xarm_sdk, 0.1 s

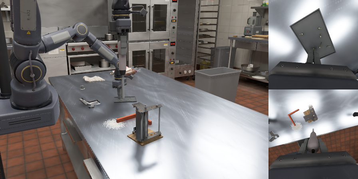R 401 -301 400, 0 -1 -100, -18 -98 1, 35. L 611 232 15, 0 -1 -100, -80 -60 0, 2. Base. Camera 33 -1149 529, 43 86 -30, 89 -45 0
right.set_servo_cartesian([401.4, -301.3, 399.8, 179.5, -0.1, -10.3])
right.set_gripper_position(269)
left.set_servo_cartesian([611.2, 232.2, 15.1, 179.8, -0.3, -53.1])
left.set_gripper_position(14)
base.move(0.0, 0.0, 0.0)

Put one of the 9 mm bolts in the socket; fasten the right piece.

right.set_servo_cartesian([401.2, -301.3, 400.8, 179.5, -0.1, -10.3])
right.set_gripper_position(0)
left.set_servo_cartesian([611.1, 231.2, 18.3, 179.5, -0.4, -53.1])
left.set_gripper_position(1)
base.move(0.0, 0.3, 0.0)
